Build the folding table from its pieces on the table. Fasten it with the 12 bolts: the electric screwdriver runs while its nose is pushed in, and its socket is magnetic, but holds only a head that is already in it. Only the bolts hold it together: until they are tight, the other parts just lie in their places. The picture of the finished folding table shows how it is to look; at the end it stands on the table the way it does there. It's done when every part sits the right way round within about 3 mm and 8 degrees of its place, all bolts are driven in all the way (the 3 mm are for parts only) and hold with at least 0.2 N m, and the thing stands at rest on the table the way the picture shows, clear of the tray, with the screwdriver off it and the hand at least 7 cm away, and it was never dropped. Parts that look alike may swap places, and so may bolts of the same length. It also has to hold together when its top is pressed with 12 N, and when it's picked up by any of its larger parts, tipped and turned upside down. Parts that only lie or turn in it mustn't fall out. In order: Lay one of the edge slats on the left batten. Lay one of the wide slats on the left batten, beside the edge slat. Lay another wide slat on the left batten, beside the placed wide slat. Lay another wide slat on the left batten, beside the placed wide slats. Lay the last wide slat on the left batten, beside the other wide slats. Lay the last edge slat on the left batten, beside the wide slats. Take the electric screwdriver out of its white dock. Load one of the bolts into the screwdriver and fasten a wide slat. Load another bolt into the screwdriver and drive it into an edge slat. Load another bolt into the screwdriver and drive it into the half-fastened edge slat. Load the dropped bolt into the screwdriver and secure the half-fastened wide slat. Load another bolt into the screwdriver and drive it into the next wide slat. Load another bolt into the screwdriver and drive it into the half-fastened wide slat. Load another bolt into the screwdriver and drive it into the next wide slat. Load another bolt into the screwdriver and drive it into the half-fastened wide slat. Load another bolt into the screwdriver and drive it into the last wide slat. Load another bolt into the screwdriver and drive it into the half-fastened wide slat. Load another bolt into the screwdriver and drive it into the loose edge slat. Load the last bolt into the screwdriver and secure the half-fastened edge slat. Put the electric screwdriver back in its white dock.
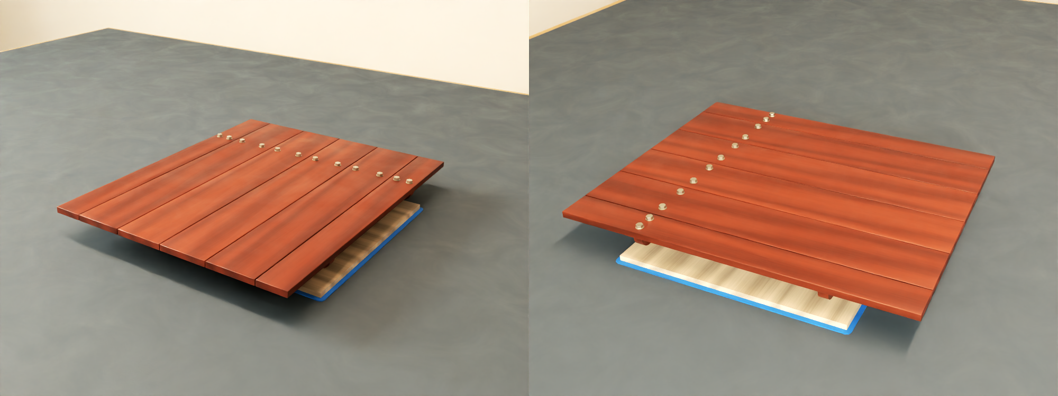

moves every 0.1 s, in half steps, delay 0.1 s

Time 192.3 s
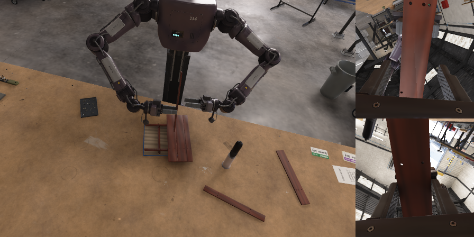C551 R530718438600502496502551586047e424674501 L541706444400500504497450413068e651667503

R492518484479498530500 L545508501499500485500
R491526480472494540500 L555518501498500472500
R490532474468490546500 L561530498498500457500
R489534472466488551500 L563536497499500445500
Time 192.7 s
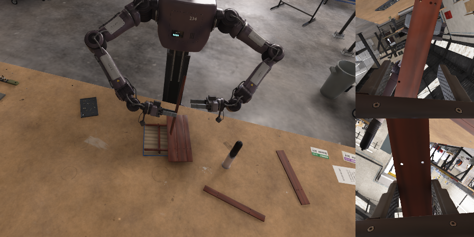C551 R529724433596529497483565574047e425664495 L552711443402521503486451414068e656659506

R486534471467484553500 L563538497498500439500
R483534473469482552500 L563538497497502437500
R484532475471478551500e546440447 L562536500498502439500
R484530475473476550500 L562534500498500439500
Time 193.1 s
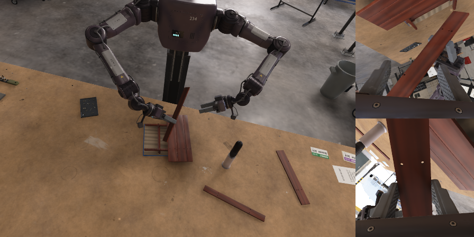C551 R526732426577563498447567552047e431651484 L566719442422563503466461415068e657650505

R483528473476474549500 L562534500497500437500
R482530475480472547500 L564532501499500436500
R480532476483470548500 L566530500498500435500
R479532474484468550500 L566530500497502437500
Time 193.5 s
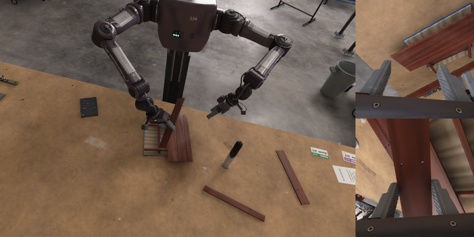C551 R522738421553585499419551530047e447641474 L580726442454589502453477415068e654646499

R477528473488466550500 L561526498497502442500e464478446
R477526475491466546500e608494471 L555522499499500450500e462468447
R484526481492470539500e592522484 L537514498498500463500e467470458
R489530490497478530500e575538489 L520506500498500477500
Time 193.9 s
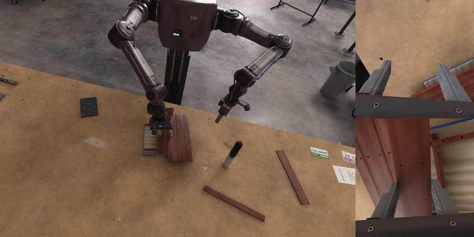C551 R518745414519598501402519503047e468639468 L593732441493600500447497415068e648640490

R493528494500488518500 L505500502e485488483
R494528501499494507500e532534498
R496518502
R496516506500500500500
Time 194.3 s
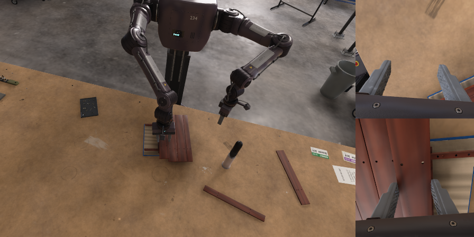C551 R516752412507600500400507494047e475645468 L595732441500600500447500415068e646638488

R499504503
hold
hold
L499498503
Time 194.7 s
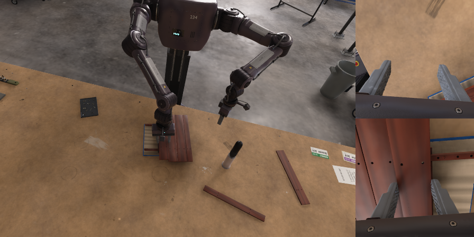C551 R516753412507600500400507493047e475645468 L595732441500600500447500415068e646638488

hold
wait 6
R497500504
R497502504
R497506504503500501500
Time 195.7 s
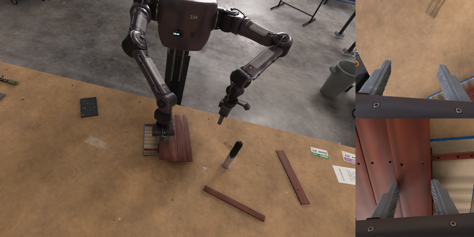C551 R516753412508600500400508494047e475645468 L595732441500600500447500415068e646638488

R499508503
R499508503
R497506504
R497506504
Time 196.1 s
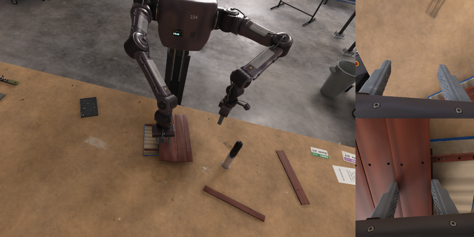C551 R516755412507600502400507494047e477647468 L595732441500600500447500415068e646638488

R497504504
hold
hold
hold
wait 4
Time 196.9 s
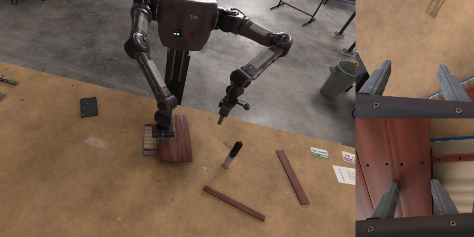C551 R516756412507600502400507494047e478648468 L595732441500600500447500415068e646638488

hold
R498500501498502501500
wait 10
R497498504497500499515
R497498504497500499513
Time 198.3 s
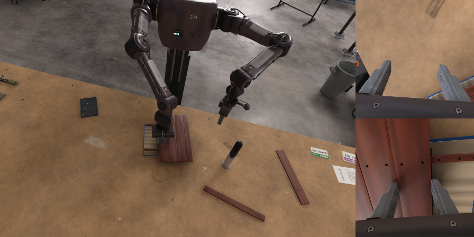C551 R516756412506600502400506494047e478648468 L595732441500600500447500415068e646638488

hold
hold
hold
hold
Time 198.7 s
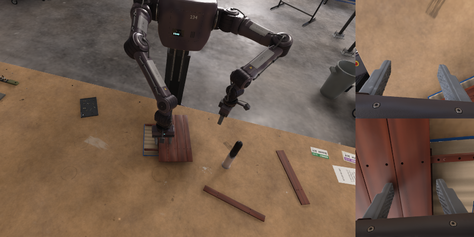C551 R516756412507600501400507494060e477648468 L595732441500600500447500415068e646638488

R499496503
R499490503
R497482504500506500500
R495472504501516502500
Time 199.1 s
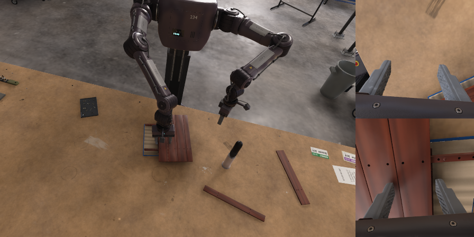C551 R516754412507600501400507496060e476646468 L595732441500600500447500415068e646638488

R493468510501534502500
R492470517504556503500
R490472525504576505500
R488474530503592505500
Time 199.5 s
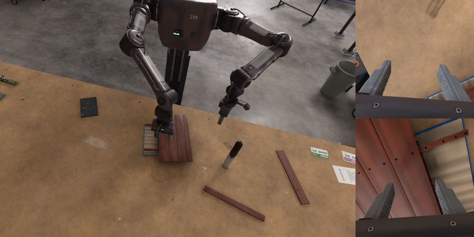C551 R515747416504600500411503545060e471644468 L595732441500600500447500415068e646638488

R485476529502600504500
R486478526502598504500
R487478524502592504500
R489480523502584504500e487494501
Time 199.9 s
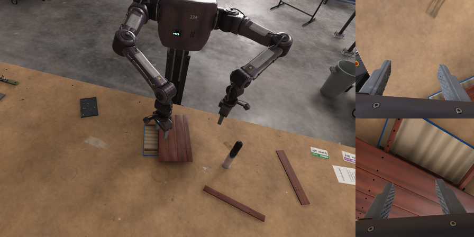C551 R512742421501600499456501590060e462647470 L595732441500600500447500415068e646638488

R491484519502568504500
R493488512501546502500e500488500
R495494509500526500500
R496498506500512500500
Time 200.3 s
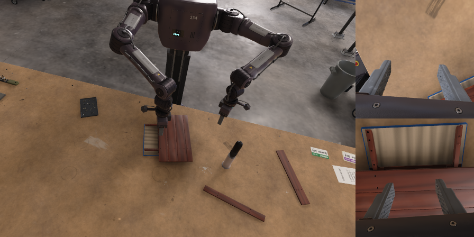C551 R511740423500600500494500600060e460644470 L595732441500600500447500415068e646638488

hold
R498498501
hold
hold
hold
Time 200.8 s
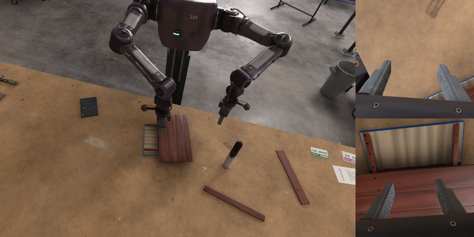C551 R511740423500600500495500600060e460644470 L595732441500600500447500415068e646638488

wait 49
B500504494
B501513479
B503524462
B504531452
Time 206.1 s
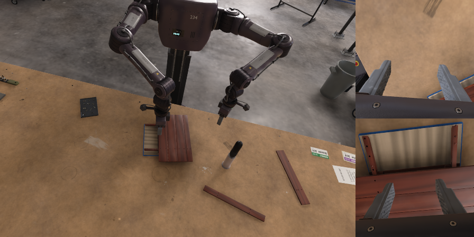C551 R507740424500600500501500600060e460644474 L592732437500600499441500419068e647638481

B504531452
B503525461
B501514478
L494494505499500498500
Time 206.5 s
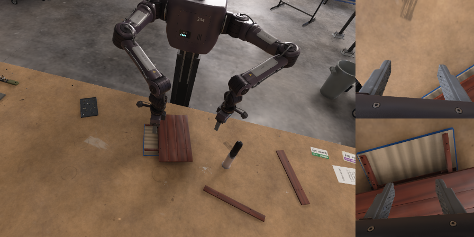C551 R504740426499600500512500599060e462644481 L590733428499600500432500426068e648638466

L492494506
hold
hold
hold
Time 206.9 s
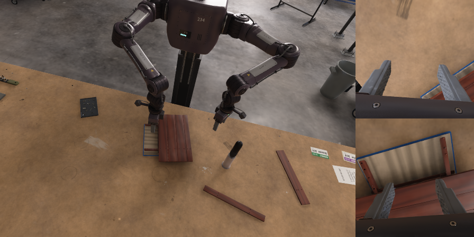C551 R502740426500600500512500599060e461644481 L589732429500600499432500426068e648638466

hold
hold
hold
hold
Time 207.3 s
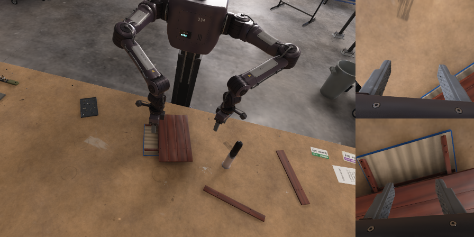C551 R503740426499600500512500599060e462644481 L590732429500600500433500426068e648638466

hold
hold
hold
hold
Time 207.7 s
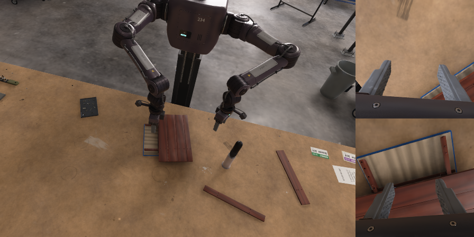C551 R503740426500600500512500599060e462644481 L589732429500600500432500426068e648638466

hold
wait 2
L501498502500498500510
L510496498498492501500e500492500
Re505502497 L523494493496484500500
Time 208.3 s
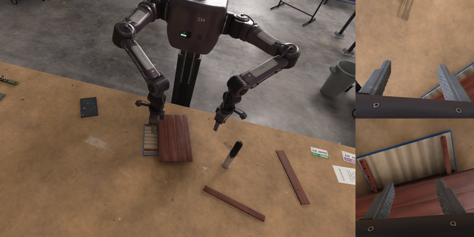C551 R503740426500600500512500599060e462643481 L591731428500600499436499423068e649637467

L545492483493470499500e520490519
Re504508498 L566488476491456500500
L579478465487446501500e539494537
L585484465486440502500
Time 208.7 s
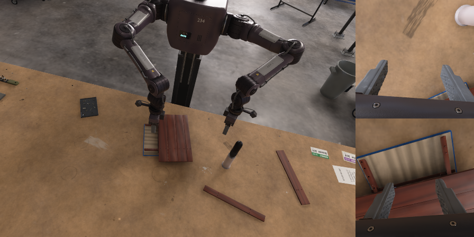C551 R503740426500600500512500599060e462643481 L604729422501600492461493408078e656635474

L589486467486438504500
L585480465486438507500
L583480465486440507500
L583482465486440507500
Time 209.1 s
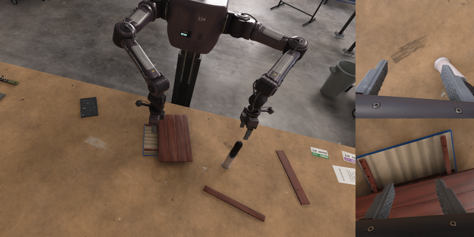C551 R503740426499600500512500599060e462644481 L624726414502598482509482402078e664637484

L585482465485440509500
L589484465484442512500
L589484465484442514500
L587484464484442514500
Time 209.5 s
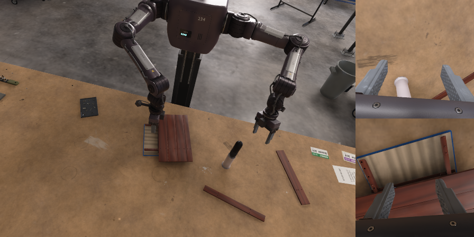C551 R503740426499600500512500599060e462644481 L646722405504596471558475423078e669638492

L586484462485442516500
L586486462483442517500
L587484464483442519500
L587482464483444521500
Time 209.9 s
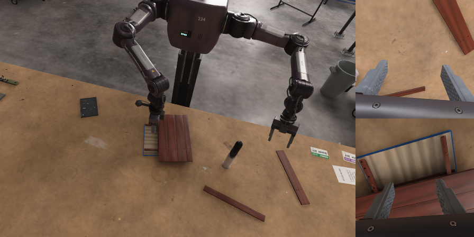C551 R503740426500600500512500599060e462644481 L664720397505593463586477455078e671639496

L585480465483444521500
L582480464483446521500
L575482467483450521500
L564484472485456520500
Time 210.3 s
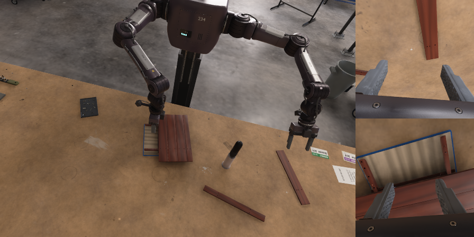C551 R503740426499600500512500599060e462644481 L682716388506589454600491496078e670640494

L549488482490468516500
L531490490493482510500
L512492497497492504500
L501496502
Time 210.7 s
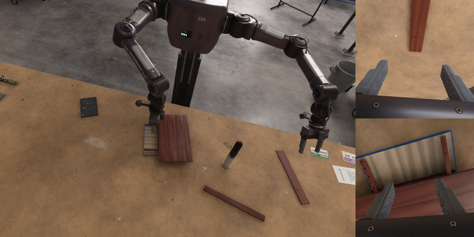C551 R503740426500600500512500599060e461644481 L690715385507587451599500513078e669640492

L497496504499500498500
hold
L499498503
hold
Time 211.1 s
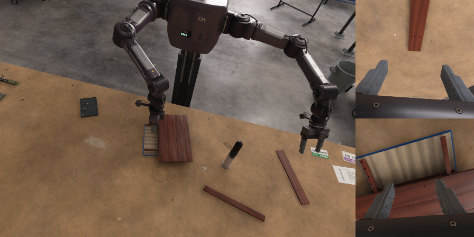C551 R503740426500600500512500599060e461644481 L690715385507587451599499513078e669640492

hold
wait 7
L497496504500500500492
L497504508
L498516514503500501500
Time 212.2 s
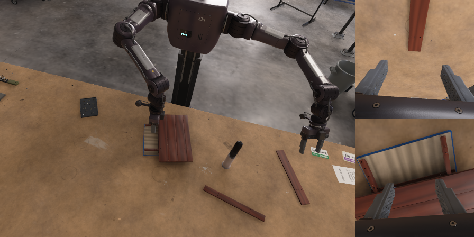C551 R503740426500600500512500599060e462644481 L690716386507587451599499513074e669640493

L498536523507500501500
L495554531510500502500
L495572540513500500500
L495586546516500501500
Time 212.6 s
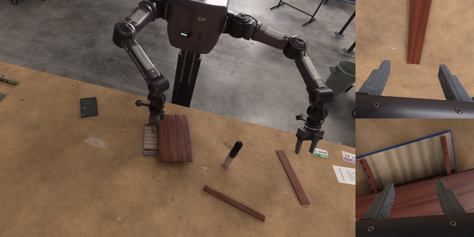C551 R503740426500600500512500599060e462644481 L690728391506590458599499513070e669642492

L496594548517500503500
L494592549516500501500e485518472
L493586547514500502500
L494576538512500501500
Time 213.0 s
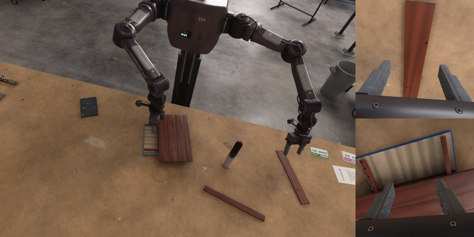C551 R503740426500600500512500599060e461644481 L689751402504595471599500513070e666646488

L497566530509500500500
L498546519505502502500
L499530512
L498518505
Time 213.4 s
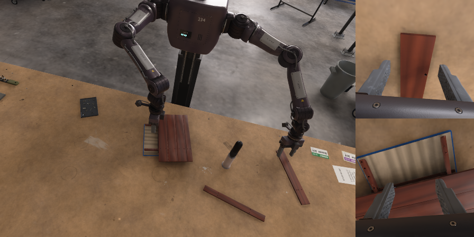C551 R503740426500600500512500599060e461644481 L689761406503597474599500512070e663651484

L497510504
L496504502
L498502501
L499502503
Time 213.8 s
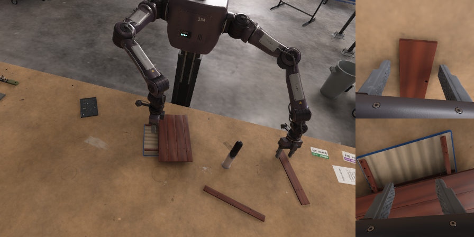C551 R503740426500600500512500599060e461644481 L688763405503597474599500512070e662652483

hold
L501500502
L501500502
hold
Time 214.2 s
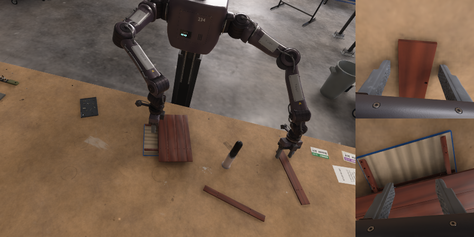C551 R503740426500600500512500599060e461644481 L689764405503597474599500512070e662653483

hold
L497498504499500498460
L497498504499500498460
L499498503500500500460
L499498503
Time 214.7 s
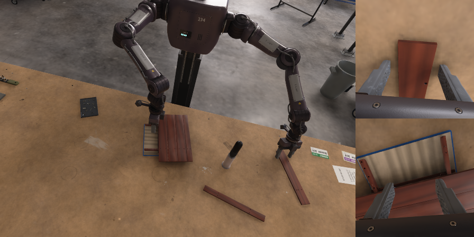C551 R503740426500600500512500599060e461644481 L689764405503596474599500512063e662653483

L499498503500500500460
L499498503500500500490
L499496503500500500490
L499496503500500500490
hold
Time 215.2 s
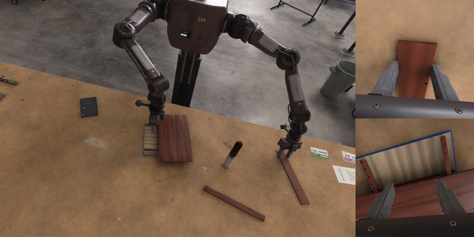C551 R503740426500600500512500599060e461644481 L689764405503597474599500512047e662653483

hold
hold
L497498504
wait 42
R499498503499498498508 L499494503
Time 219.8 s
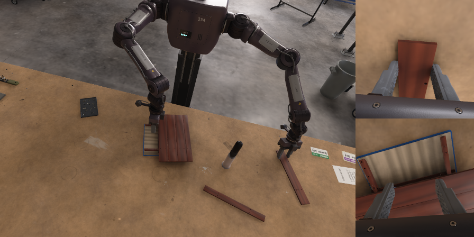C551 R503740426500600500512500599060e461644481 L689764406503597474599500512047e662653483

R502496504498492492500 L498486501
R504492505495486485500 L493474503
R504490509491478476500 L483462510499500503500
R507486510487468468500 L468460517496500511500
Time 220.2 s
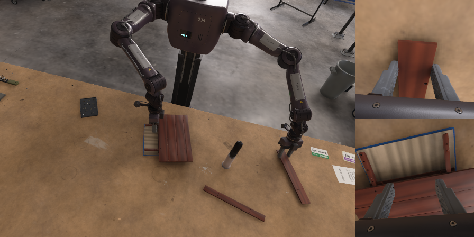C551 R505739427514599496498504600068e454644485 L686758406501596474599502512047e664650485

R510482511482462462500 L447470525495502518500
R513478509478460457500 L429484531496502524500
R514478511475460456500 L412494534496504529500
R511478510472462460500 L403500539496504533500
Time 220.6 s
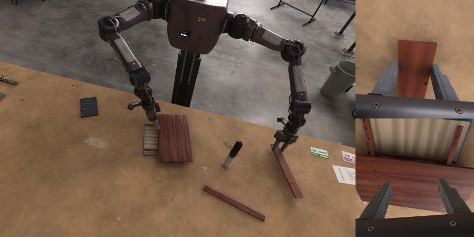C551 R507734428542590490475523594068e440647496 L672756412486595471598518510047e670646495

R511478510471466463500 L398500541494504534500
R511476510469468462500 L397500544494504534500
R509476509464470462500e470518540 L396500547496504535500
R507476510460472461500 L400498545496504533500e504498514
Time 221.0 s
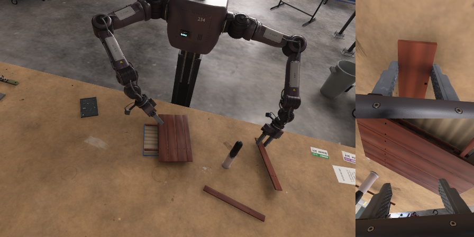C551 R510730430569571484464553577068e431650506 L649756421461587469590543507047e673645502

R507476510459474464500 L406496544496506533500
R507476510459478464500 L414490547496506533500
R507478510456480463500 L426486554497506532500
R505474511453484465500 L451472565496506535500
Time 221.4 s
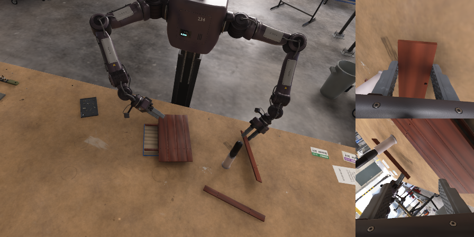C551 R512724432590538479473586543068e428656513 L629754433437571469575566501047e674643505

R504472514450486464500 L477460577497508537500
R504472514453490465500 L497450588497508537500e510484544
R505476511459494469500 L506446588497508537500
R502482510467496476500 L511444590500510538500
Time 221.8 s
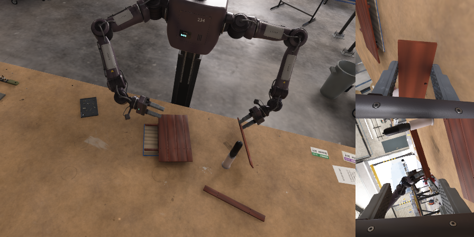C551 R512719434597511478492599513068e428666518 L628745450420553472556583497047e676639515

R501486506476498482500 L512442592500512538500e505488533
R499492503486500489500 L510446588499510536500
L503450578499510531500
R499498503 L486458564501508526500
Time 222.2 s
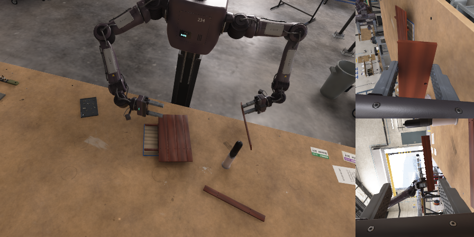C551 R513717435598500478500600500068e430670519 L630732470406528479530595493047e676636522

L460464543502506523500
L436474523501506517500
L413482508501506511500
L402486499502504508500
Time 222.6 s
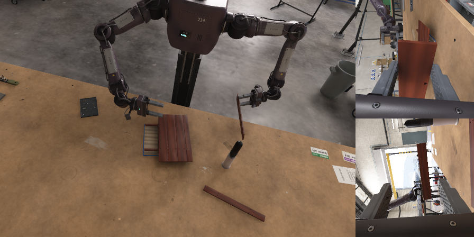C551 R513717435598500478500600500068e430670519 L617727474403518483519598493047e676636522

L398488499503504505500
L398488499503504505500e497510460
L402488499501504506500
L404488498501504506500
